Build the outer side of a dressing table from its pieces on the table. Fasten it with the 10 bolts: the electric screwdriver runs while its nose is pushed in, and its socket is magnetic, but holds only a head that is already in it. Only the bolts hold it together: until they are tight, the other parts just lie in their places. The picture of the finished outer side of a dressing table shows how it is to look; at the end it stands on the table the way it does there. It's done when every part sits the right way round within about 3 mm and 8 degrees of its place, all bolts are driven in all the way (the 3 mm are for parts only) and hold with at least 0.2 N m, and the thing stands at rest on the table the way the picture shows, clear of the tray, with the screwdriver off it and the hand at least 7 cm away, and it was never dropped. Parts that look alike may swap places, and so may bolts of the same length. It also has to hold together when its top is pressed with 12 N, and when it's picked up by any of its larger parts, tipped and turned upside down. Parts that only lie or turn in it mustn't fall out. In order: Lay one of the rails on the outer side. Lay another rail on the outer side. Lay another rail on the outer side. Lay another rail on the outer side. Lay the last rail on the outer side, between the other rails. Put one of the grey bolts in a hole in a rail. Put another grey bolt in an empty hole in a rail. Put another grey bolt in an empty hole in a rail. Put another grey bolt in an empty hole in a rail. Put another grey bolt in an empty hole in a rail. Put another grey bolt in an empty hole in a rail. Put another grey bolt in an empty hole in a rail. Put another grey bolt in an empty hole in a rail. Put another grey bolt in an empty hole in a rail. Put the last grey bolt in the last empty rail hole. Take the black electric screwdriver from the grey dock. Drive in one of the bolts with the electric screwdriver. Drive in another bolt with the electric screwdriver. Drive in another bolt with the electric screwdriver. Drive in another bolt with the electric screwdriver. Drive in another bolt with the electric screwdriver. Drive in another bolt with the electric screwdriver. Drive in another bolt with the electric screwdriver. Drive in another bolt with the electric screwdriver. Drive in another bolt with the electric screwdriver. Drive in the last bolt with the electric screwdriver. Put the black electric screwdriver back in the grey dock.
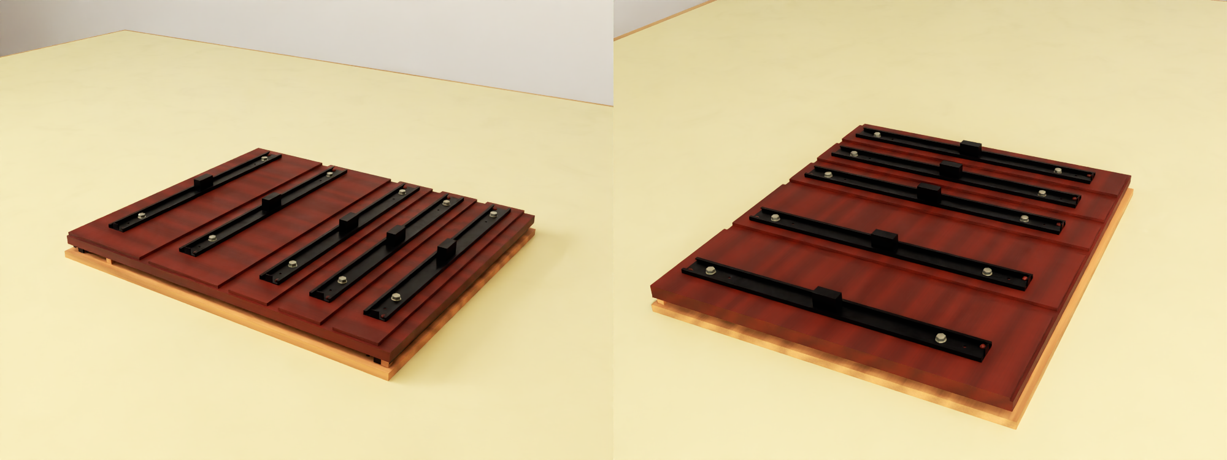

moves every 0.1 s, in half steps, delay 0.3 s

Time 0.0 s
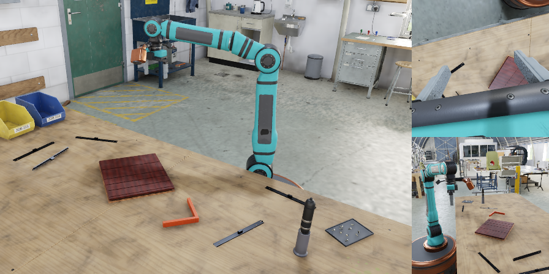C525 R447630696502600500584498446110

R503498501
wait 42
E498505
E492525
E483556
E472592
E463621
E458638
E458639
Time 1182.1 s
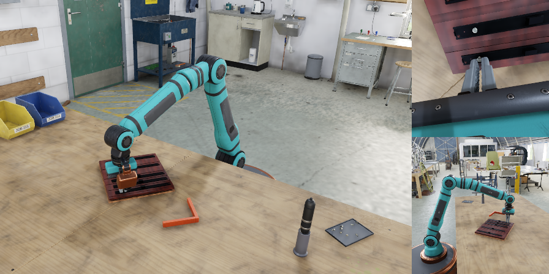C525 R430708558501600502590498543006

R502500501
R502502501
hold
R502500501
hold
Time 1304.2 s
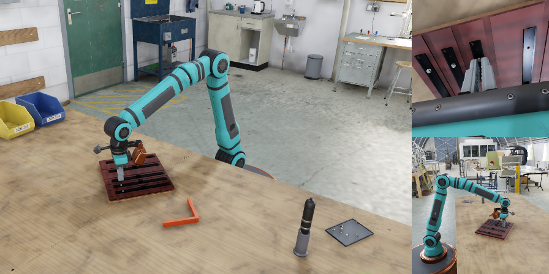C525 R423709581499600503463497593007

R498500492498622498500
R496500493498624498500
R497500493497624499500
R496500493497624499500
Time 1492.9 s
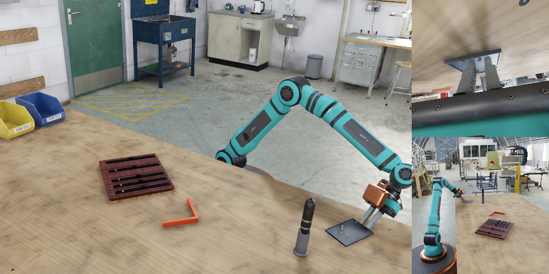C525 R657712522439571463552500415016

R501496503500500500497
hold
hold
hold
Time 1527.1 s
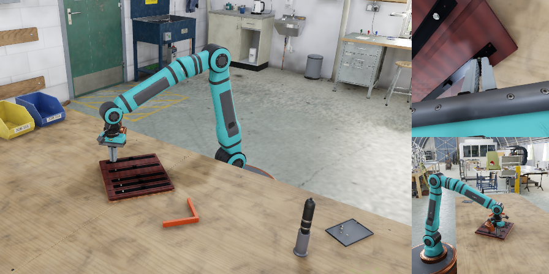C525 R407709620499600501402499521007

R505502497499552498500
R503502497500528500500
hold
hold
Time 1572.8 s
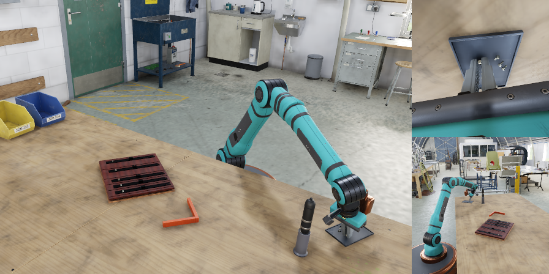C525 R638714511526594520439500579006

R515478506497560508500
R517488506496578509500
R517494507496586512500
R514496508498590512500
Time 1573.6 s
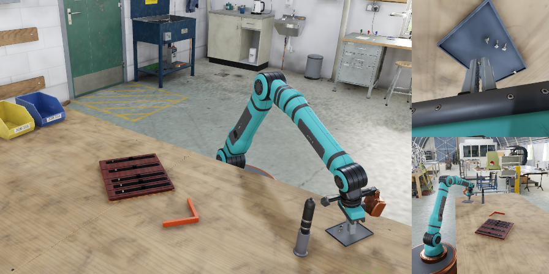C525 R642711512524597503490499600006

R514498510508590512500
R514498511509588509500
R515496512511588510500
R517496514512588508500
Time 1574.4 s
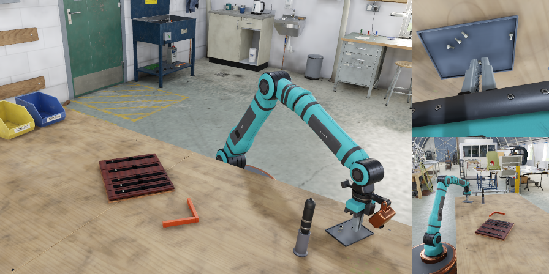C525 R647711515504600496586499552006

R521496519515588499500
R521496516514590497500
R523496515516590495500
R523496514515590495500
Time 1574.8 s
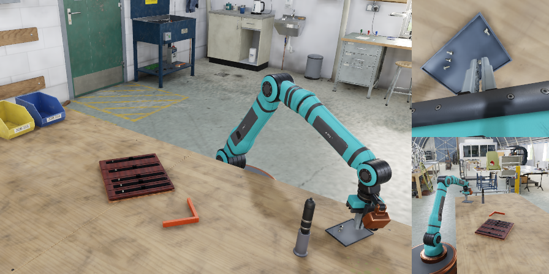C525 R650711517500600502600500507006

R522496516515588493500
R521496516512582492500
R519496514509574492500
R516496510506558492500
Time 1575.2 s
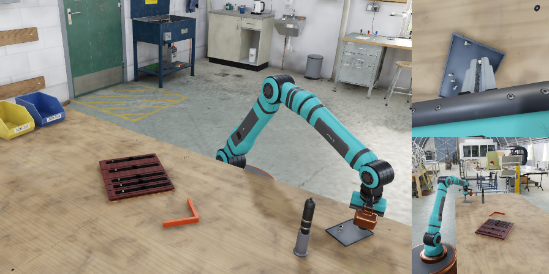C525 R653710519505600509590500456006

R513496507505544494500
R509496505504528495500
R507498505502518497500
R504498505501510498500
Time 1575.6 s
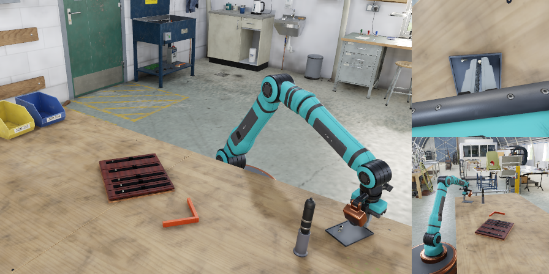C525 R657710522514599510559500419006

hold
R500498504
hold
R499498502
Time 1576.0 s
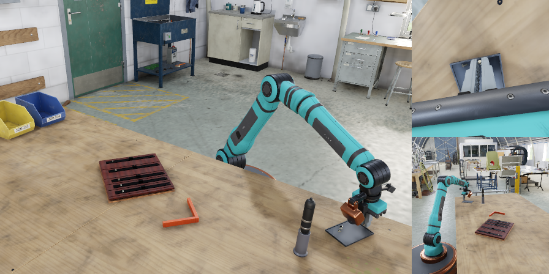C525 R658711522516598510550501413006

R499498502
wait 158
R499500502497500501500
R499504502496500502500
R498508503496500502500
R498508503496500502500
R496506502
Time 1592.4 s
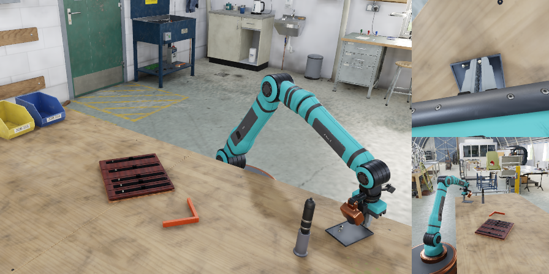C525 R658711522516598510550501413006

R497504501
R499502502
hold
R501498503
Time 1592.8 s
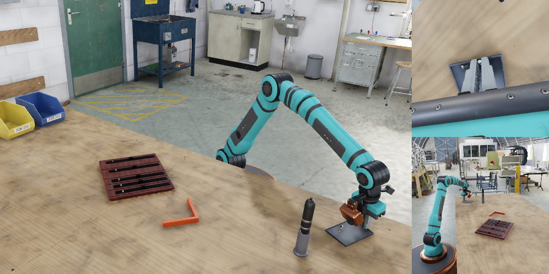C525 R658713522515599508550500413006

hold
R502498501500500500505
hold
hold
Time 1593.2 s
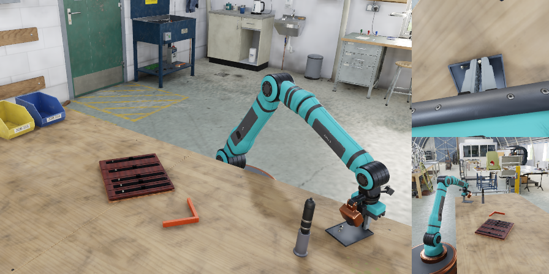C525 R658713522515599508550500413006

hold
R499496502498500503500
R499496502494500510500
R499498502488500521500
R501498503483502530500
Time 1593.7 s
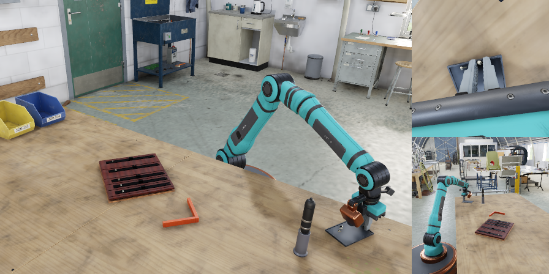C525 R658714522515599508550500413011

R501496503479502536500
R501494503477502540500
R499494502475500541500
R500494500475500541500
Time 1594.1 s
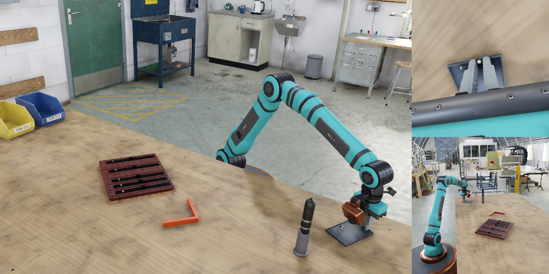C525 R658714522505600503549500413011

R501492503477500542504
R501492503476502542500
R501492503476502542497
R501490503477502542500
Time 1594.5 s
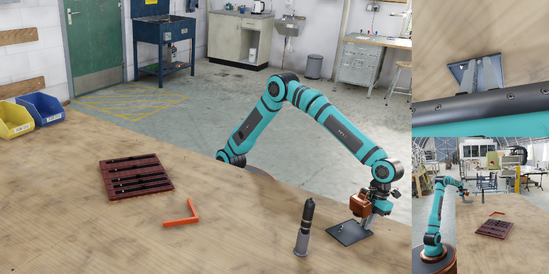C525 R658713522482598489549499413011

R501490503477500542500
R503490504477500538500
R500490504480500532500
R501492503485500524500
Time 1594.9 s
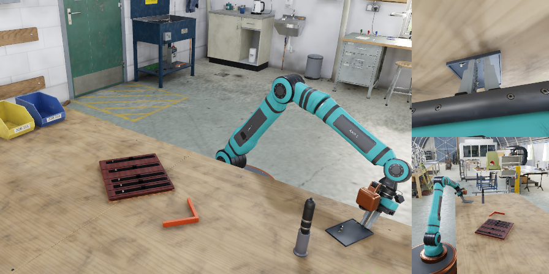C525 R658712522458588477548499412012

R499494502490500517500
R497496501494500510500
R499496502496500507500
R499496502
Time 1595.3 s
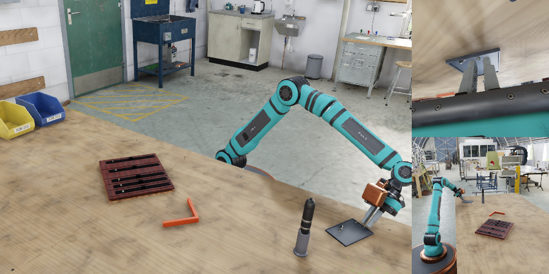C525 R658711522443576467548499413012

hold
hold
hold
hold
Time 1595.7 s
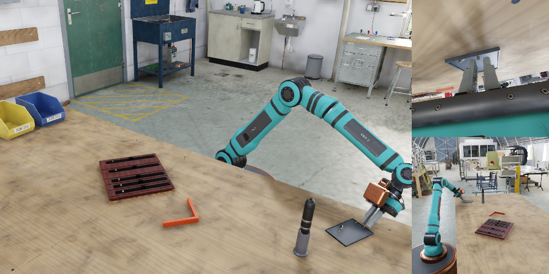C525 R658711522438570465549499413012

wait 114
R498500503499498502500
R497504505499494502503
R497504505
R498502503500496500497
R499502502
hold
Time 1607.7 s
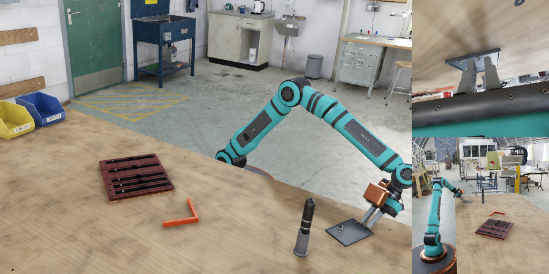C525 R658711522438570463550499414015

hold
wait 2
R499498502500500500503
R499498502500500500503
R499498502500500500497
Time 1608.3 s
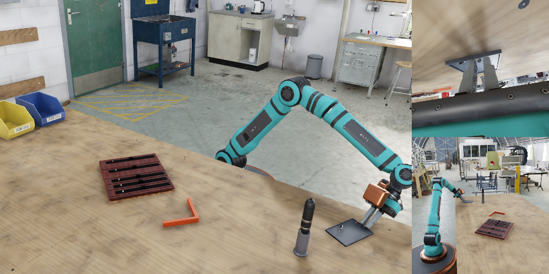C525 R658712522439570463551499414013

hold
R499498502498500499497
hold
R499498502500500500497
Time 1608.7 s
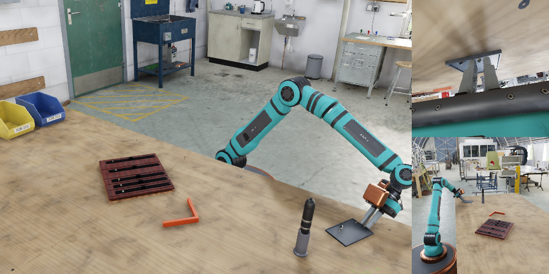C525 R658712522439570463551499414013

hold
hold
hold
hold
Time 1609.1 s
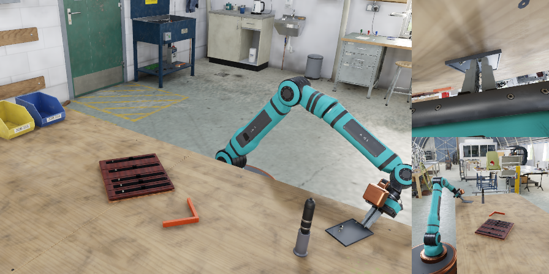C525 R658712522439570463551499414006

R499498502498500499507
hold
hold
hold
hold
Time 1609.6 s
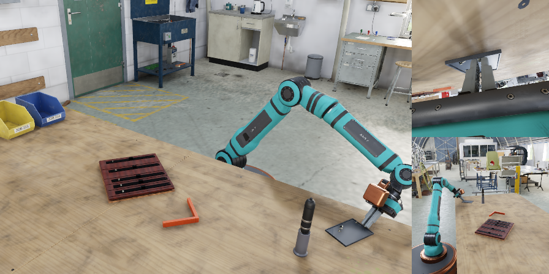C525 R658712522439570463551499414006

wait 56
R500496504
R498480503
R496456507
R477432512501496498500
R453422523503492495500
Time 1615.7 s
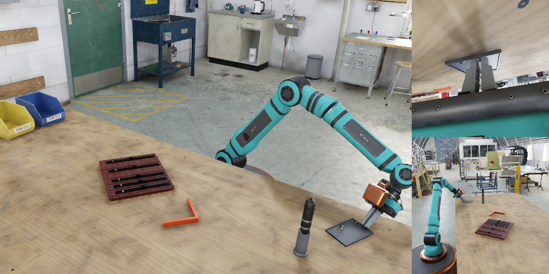C525 R658712522439570462551499414006

R425434536504488493500
R404456549505486491500
R392480556507484493500
R385494560508482491500
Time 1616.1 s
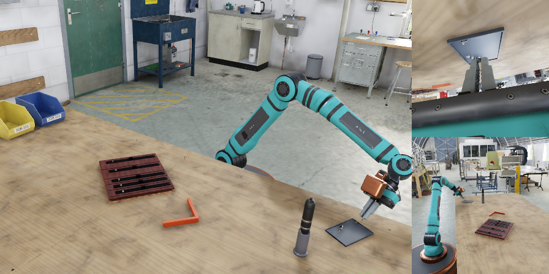C525 R653702524441571462553499415006

R384498563509482491500
R385498563507482490500
R388498564507482491500
R388498565509482492500
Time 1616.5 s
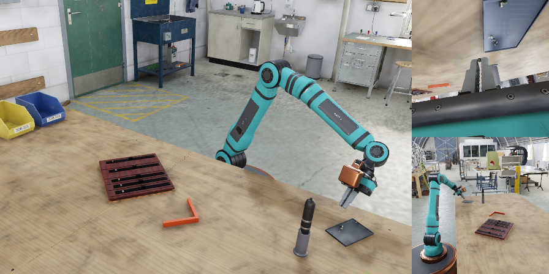C525 R635699533448575459561500421006

R387498563509482492500
R386500560510482493500
R384498560508482494500
R384496564507482493500
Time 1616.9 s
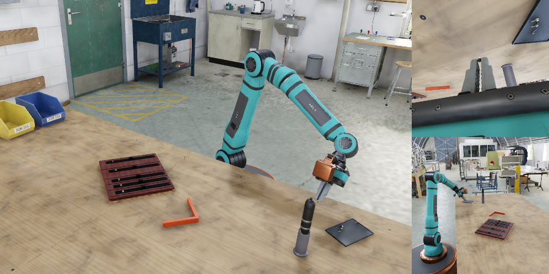C525 R616699543457580458570500428006

R383494568507482493500
R381494570509482492500
R381498565511482494500
R382500562511482494500
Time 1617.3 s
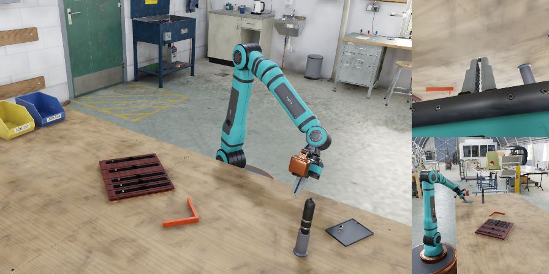C525 R596699553465584458577500436006

R383502560511482495500
R383502560509482496500
R384498560510482496500
R383494561510482497500
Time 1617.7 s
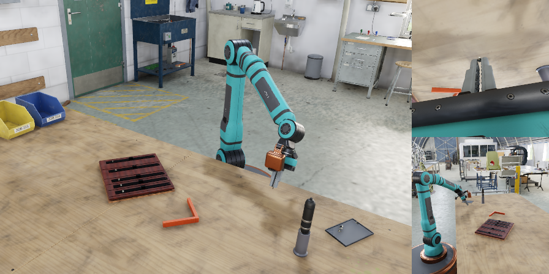C525 R579700563473588460583500444006

R385494565511482496500
R386496567512482496500
R386496567512482497500
R386494567510482498500
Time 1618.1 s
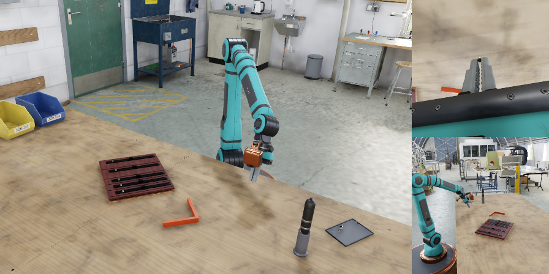C525 R557700574481591464589501455006

R386494563513482499500
R385498562513482499500
R385502560513482500500
R383504561513482500500
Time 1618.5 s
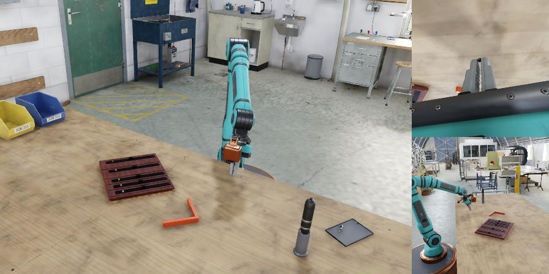C525 R538700585488594468594500465006

R381502564513482500500
R380502565512482499500
R382500567512482499500
R385498566512482500500
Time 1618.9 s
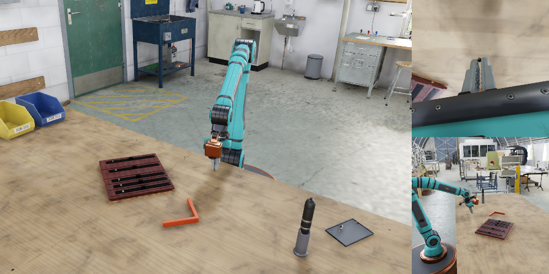C525 R518700595493596474597500476006

R385496565514482502500
R384494562514482502500
R382494560514480502500
R381496563514480503500
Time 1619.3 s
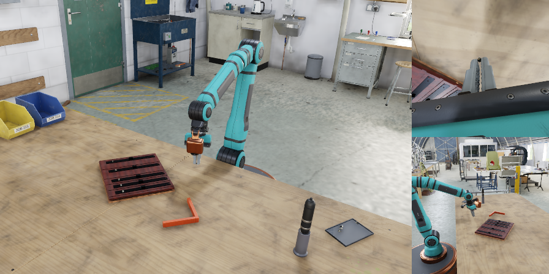C525 R499700606498598479599499487006

R382498565514482503500
R380502568514482502500
R380504568514482502500
R379504565514482502500
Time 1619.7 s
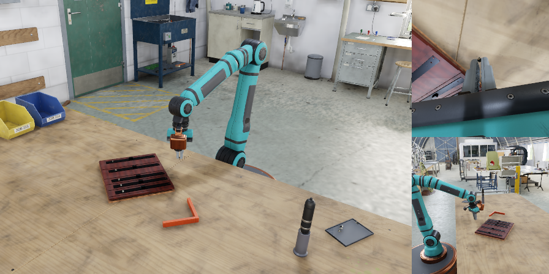C525 R482700615500599485600499497006

R389506558514484503500
R402508550512484503500
R430516535510488503500
R457522521
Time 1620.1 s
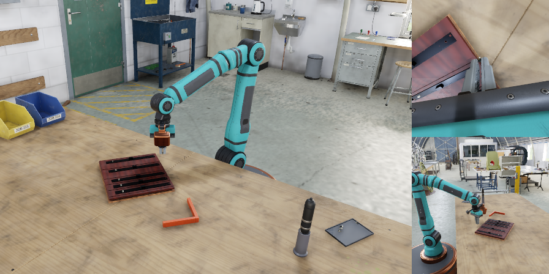C525 R459700627501600492600499509006

R480524509
R491520503
R498514502
hold
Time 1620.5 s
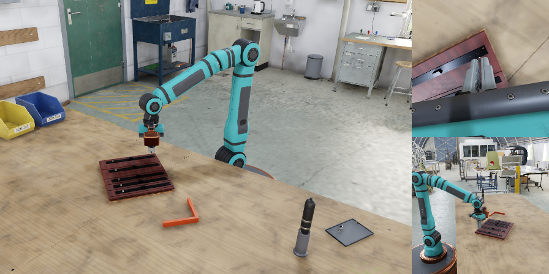C525 R448703633501600497599500515006

R502502500
hold
hold
hold
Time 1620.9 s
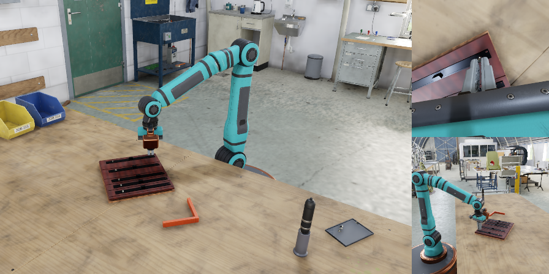C525 R447706633501600497599500515006

R502498500
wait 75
R502500500500500498500
R504502499503500496500
R505504497503500494500
hold
R504502501
R502502502
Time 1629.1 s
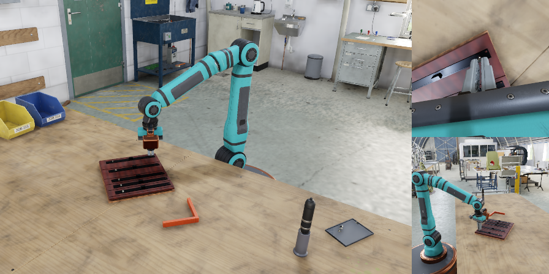C525 R447706633501600497599499515006

R502502502
R500502500
hold
R500500500
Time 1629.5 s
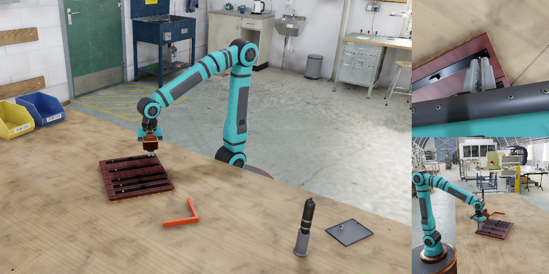C525 R448707633503600498599497515006

hold
hold
hold
hold
